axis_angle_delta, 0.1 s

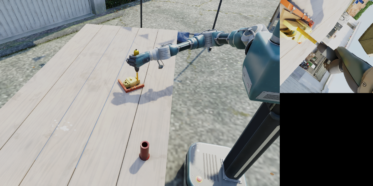R 685 -230 934, 93 -34 -12, 32 93 -17, 0, tips 13 46 122, 17 53 124, 6 41 74, -10 40 72, -23 38 69. Base. Camera 422 677 1538, 15 -71 -69, -98 -20 -1

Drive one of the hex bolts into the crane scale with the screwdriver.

position: -0.1 0.0 -0.9; rotation: -0.78 -0.54 -0.33 0.9; gripper: 0.0; thumb: 0.6 2.7 -1.5; index: 0.6 -2.8 -1.7; middle: 0.0 0.0 -0.4; ring: 0.0 0.0 -0.5; little: 0.2 0.1 -0.9
base: 0.0 0.0 0.0
